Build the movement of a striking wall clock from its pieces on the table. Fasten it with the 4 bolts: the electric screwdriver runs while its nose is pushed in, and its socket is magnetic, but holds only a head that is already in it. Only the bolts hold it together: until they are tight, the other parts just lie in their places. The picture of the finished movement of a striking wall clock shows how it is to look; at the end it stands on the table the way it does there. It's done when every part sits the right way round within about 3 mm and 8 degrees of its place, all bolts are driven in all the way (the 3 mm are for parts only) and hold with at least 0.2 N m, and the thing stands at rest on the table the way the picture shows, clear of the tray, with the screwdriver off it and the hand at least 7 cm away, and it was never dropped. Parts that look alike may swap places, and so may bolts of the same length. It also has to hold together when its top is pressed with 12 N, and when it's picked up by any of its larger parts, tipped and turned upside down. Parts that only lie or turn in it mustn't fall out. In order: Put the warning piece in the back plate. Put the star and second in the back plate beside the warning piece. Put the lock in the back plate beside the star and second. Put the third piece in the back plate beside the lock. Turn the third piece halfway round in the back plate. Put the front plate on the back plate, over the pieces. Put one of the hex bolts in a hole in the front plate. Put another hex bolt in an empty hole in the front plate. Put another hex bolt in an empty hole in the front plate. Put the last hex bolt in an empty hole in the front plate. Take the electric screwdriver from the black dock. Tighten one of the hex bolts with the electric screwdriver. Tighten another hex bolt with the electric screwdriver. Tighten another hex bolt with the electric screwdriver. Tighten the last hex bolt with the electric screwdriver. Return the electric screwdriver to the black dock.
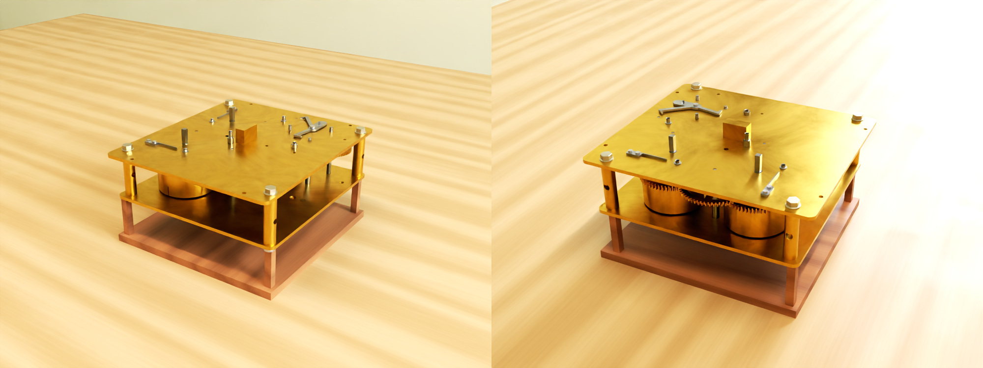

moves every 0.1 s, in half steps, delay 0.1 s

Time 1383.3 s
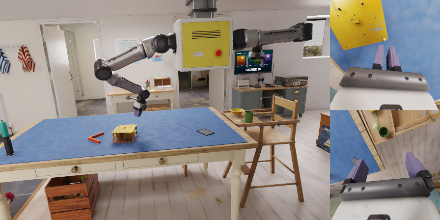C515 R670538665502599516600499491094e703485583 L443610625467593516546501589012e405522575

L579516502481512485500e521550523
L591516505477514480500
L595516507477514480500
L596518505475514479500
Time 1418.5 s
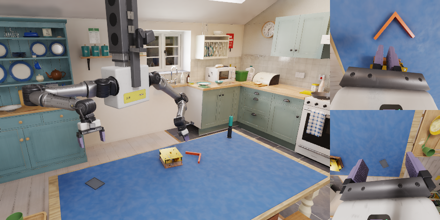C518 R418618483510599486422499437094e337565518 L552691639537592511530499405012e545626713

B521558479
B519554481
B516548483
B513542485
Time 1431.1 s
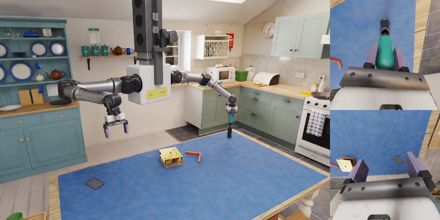C518 R439618504508599486417499444094e361565546 L659673727500600500600500498036e592582743

L502436499
L502430499
L501428502
L501434502
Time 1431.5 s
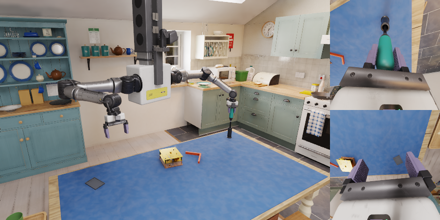C518 R439618504508599486417499444094e361565546 L659659727500600500600500499036e592569744

L503450500
L503468500
L500484500
hold
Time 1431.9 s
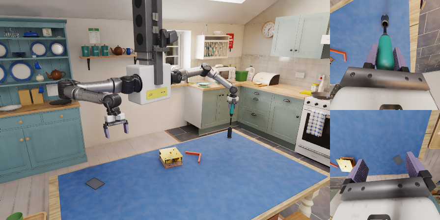C518 R439618504508599486417499444094e361565546 L659652727500600500600500498036e591563745

hold
hold
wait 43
B501501497
B501502492
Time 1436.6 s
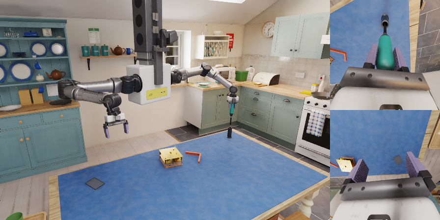C518 R438618504508599486417499444094e361565546 L659652726500600500600500498036e592563744

B501504486
L501498502 B502506481
B502509475
B502511470
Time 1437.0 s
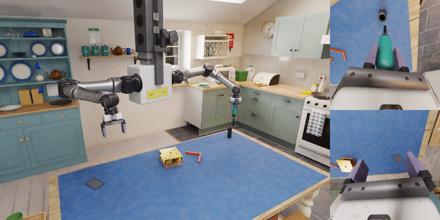C518 R433618507508599485414499449094e357565554 L666652717500600500600500493036e599563739

B503513465
L502496499 B503515460
B503518455
B502521451
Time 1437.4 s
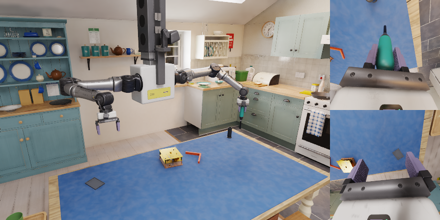C518 R422618517506599484409499459094e352565571 L678652697500600500598500481036e614563726

B502524447
B502527442
B500530437
B498533434
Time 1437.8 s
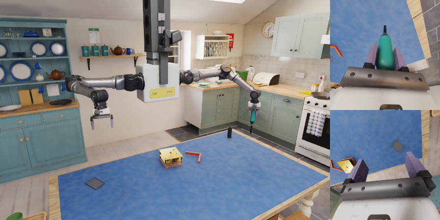C518 R409618534503599484403499476094e350565600 L692652667500600500593500464036e635563708

B497536431
B495540427
B492542425
B489544422
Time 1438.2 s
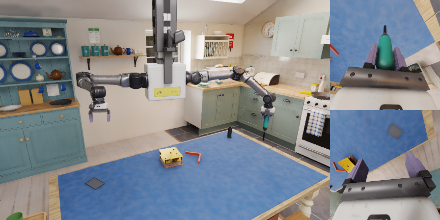C518 R399618558500599483400499494094e353565629 L703652636500600500585500447036e651563690

B486546420
B482547418
B478548416
B475548415
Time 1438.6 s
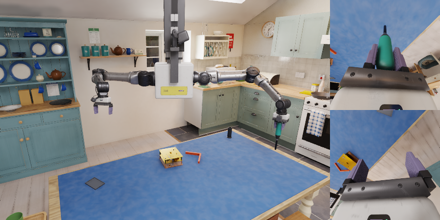C518 R395618597496599484402499519094e366565675 L708652599500600500570500428036e670563663

B471547414
B467546414
B464544413
B462541414
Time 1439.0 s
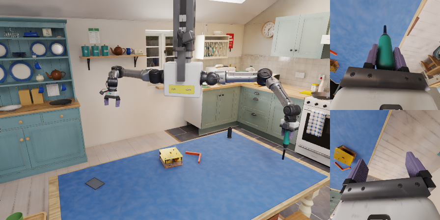C518 R399618643492599485410499543094e392565726 L702652565500600500549500413036e683563636

B460539414
B458535415
B457531416
B457528418
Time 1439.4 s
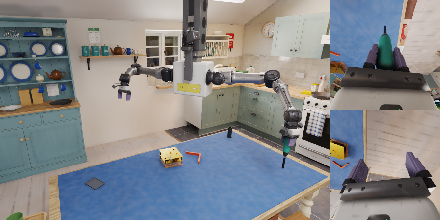C518 R414618693488599488424499565094e428565774 L686652539500600500525500403036e686563612

B457524420
B457520421
B459516424
B461513427
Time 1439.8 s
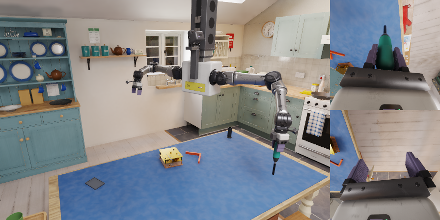C518 R437618744486599492444499583094e479565822 L659652523500600500498500400036e677563591

B463510431
B466507434
B469505437
B472503441
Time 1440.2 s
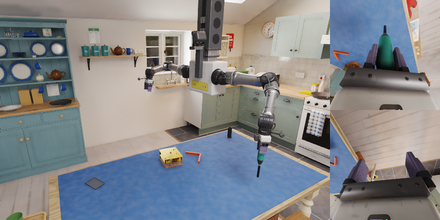C518 R458618776484599494460499592094e508565843 L637652520500600500481500402036e668563584

B474501446
B477500450
B480500454
B483499459
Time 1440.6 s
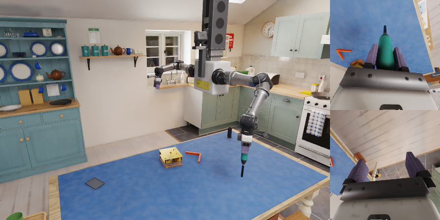C518 R478618803484599497475499597094e540565861 L614652521500600500465500406036e655563579

B486499465
B489499470
B491498475
B493498480
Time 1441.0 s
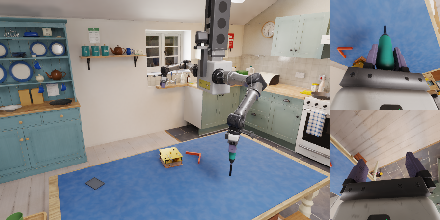C518 R492618818483599498485499599094e561565870 L598652523500600500456500410036e644563577

B494499485
B496500491
hold
hold
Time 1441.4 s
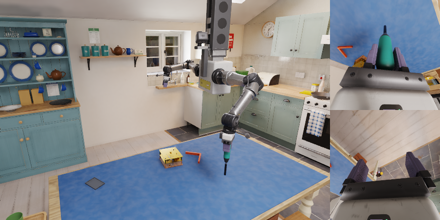C518 R498618824483599499489499599094e571565873 L592652525500600500452500412036e640563577

hold
hold
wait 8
L490498507500504500500
L478498517500508500500
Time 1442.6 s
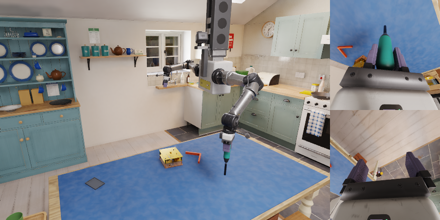C518 R497618824483599499489499599094e571565873 L592652525500600500452500412036e640563577

L460498530500512500500
L443498540500518500500
L431500552500524500500
L423502560501528502500
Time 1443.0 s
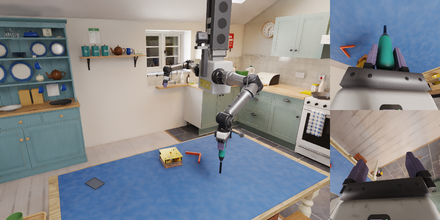C518 R497618824483599499489499599094e571565873 L584652531500600499444500417036e639565577

L420502563501528502500
L417500562500528500500
L417500562500528500500
L420500563501528502500
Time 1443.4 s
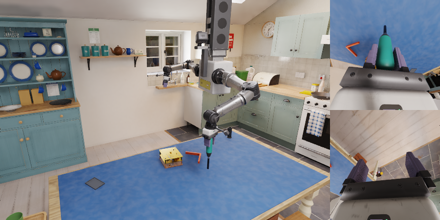C518 R497618824483599499489499599094e571565873 L565653546500600499426500432036e635582577

L421500562501526502500
L420500560500526500500
L418500561500528500500
L417500562500528500500
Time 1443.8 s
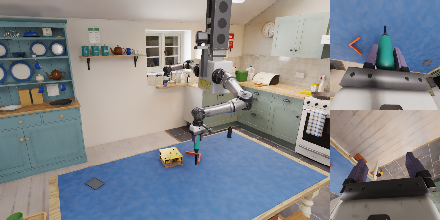C518 R497618824483599499489499599094e571565873 L548653559500600500414500449036e625598579

L418498564500528500500
L416498565501528502500
L418498564501528502500
L420500560500528500500
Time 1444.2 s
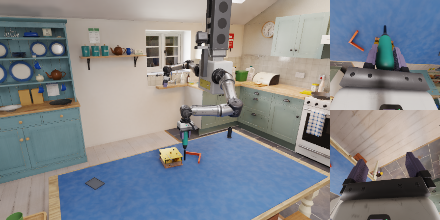C518 R497618824483599499489499599094e570565873 L532653572500600500406500465036e613606582

L419500558500528500500
L419500558500528500500
L422500556500526503500
L430502553500526503500
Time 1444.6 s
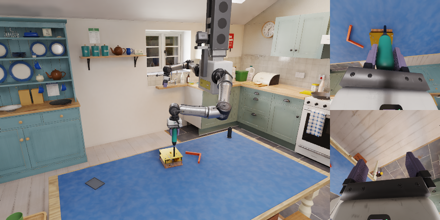C518 R497618824483599499489499599094e570565873 L514654584500600500401500486036e596613588

L444508542500520500500e444504525
L458516531500512500500
L478522517500506500500
L493528508
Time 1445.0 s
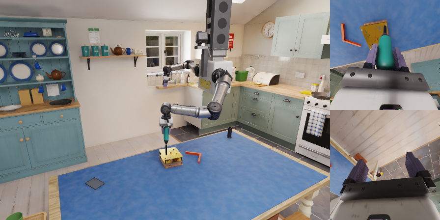C518 R497618824483599499489499599094e571565873 L501657594500600500400500501036e583615594

L500520500
hold
hold
L500498500
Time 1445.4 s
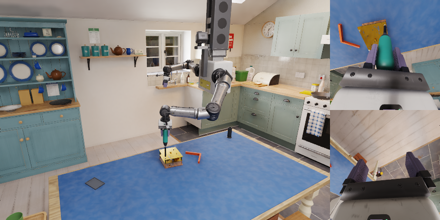C518 R497618824483599499489499599094e571565873 L501661595500600500400500502036e583616595

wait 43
L499500498
L500504500
L498506501
L498506501
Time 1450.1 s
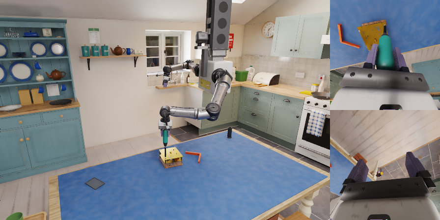C518 R497618824483599499489499599094e571565873 L501662595500600500400500501036e583616595

L497506500
L499506498
L500504500
L502502499
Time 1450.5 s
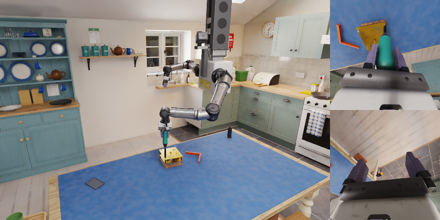C518 R497618824483599499489499599094e571565873 L501664595500600500400500502036e583617595

hold
L500502497
L500504500
L500506500
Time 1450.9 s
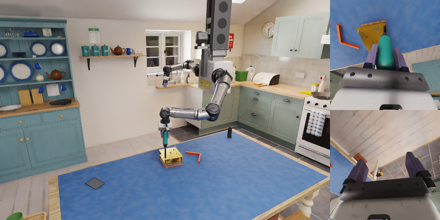C518 R497618823483599499489499599094e571565873 L501664594500600500400500501036e583617596

hold
hold
hold
hold
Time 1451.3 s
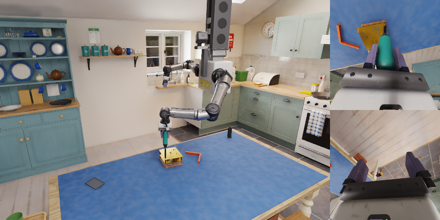C518 R497618823483599499489499599094e571565873 L501664594500600500400500501036e583617596

hold
hold
L500506500
hold
L500508500
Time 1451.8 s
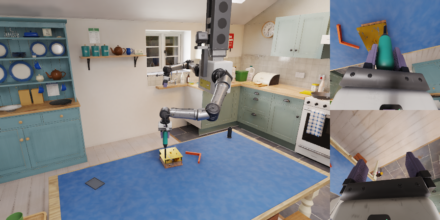C518 R497618823483599499489499599094e571565873 L501664594500600500400500501036e582617596

hold
L500508500
hold
L500506500
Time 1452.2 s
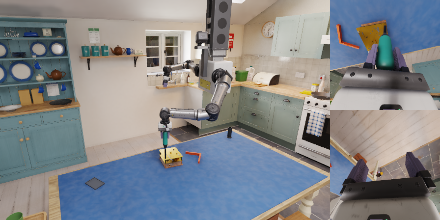C518 R497618824483599499489499599094e571565873 L501665594500600500400500501036e582618596

hold
hold
hold
hold
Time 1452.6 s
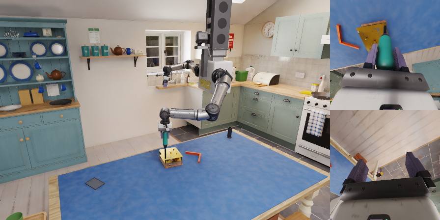C518 R497618823483599499489499599094e571565873 L501665594500600500400500501036e582618596

hold
hold
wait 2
L501506502
L501508502
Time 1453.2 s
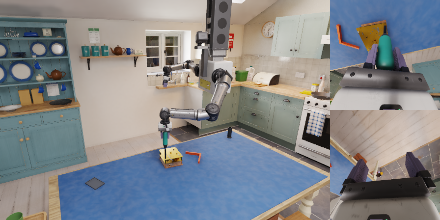C518 R497618823483599499489499599094e571565873 L501665594500600500400500501036e582618596

L500510500
hold
L500508500
hold
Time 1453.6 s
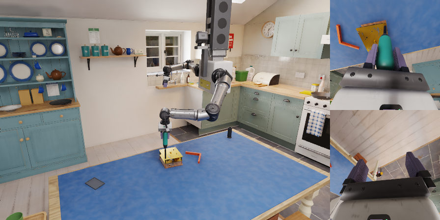C518 R497618823483599499489499599094e571565873 L501666594500600500400500501036e582618596

L501510502
L500510500
L500510500
hold
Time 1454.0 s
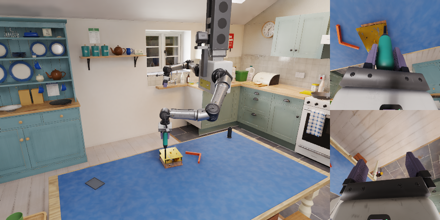C518 R497618823483599499489499599094e571565873 L500666594500600500400500501036e582618596

L501510502
hold
hold
hold
